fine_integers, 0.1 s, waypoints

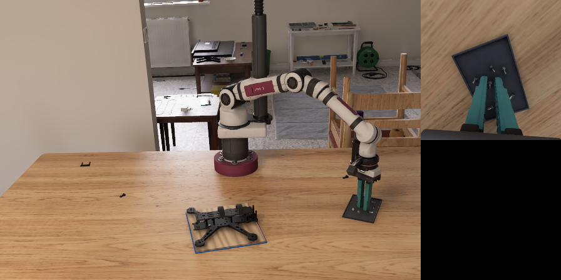R 332 417 22, 0 -1 -100, -74 -67 0, 12. Camera 1703 94 830, -92 -10 -38, -9 99 -6
33178,41695,2168,28644,-12790,35,1181

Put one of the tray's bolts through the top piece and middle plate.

33218,41716,1450,28616,-12886,-24,1275
